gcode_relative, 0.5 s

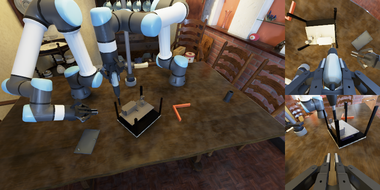R 412 -270 887, -29 83 -48, 96 24 -18, 10. L 391 -118 1084, 0 3 -100, 50 -86 -3, 32. Camera 957 -89 1446, -74 15 -66, 20 98 0

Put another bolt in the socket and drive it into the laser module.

T1 G91 G1 X26.6 Y-10.0 Z-20.7 A-17.8 B-2.1 C-9.0 S10.0
T2 G91 G1 X-1.0 Y-0.1 Z-17.9 A0.0 B0.0 C0.0 S22.5
